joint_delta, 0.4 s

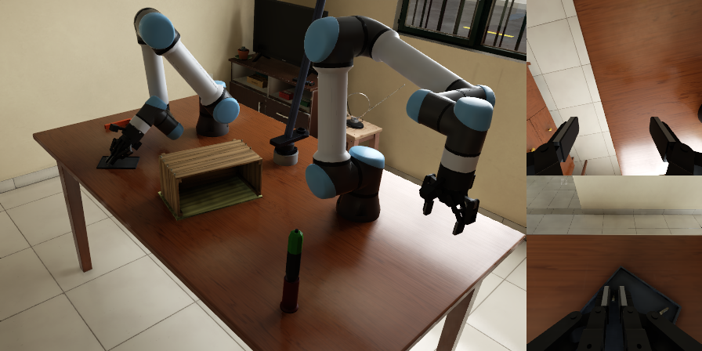R joints -18 38 146 233 76 168, 568 -383 788, 76 0 -65, 0 -100 0, 11. L joints -78 -10 112 102 90 -90, 275 794 1021, -1 -1 -100, -21 -98 1, 84. Camera 1223 1163 1638, -60 -63 -49, -74 67 4

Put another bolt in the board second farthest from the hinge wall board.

R478502503498468471499 L501499502503502501500
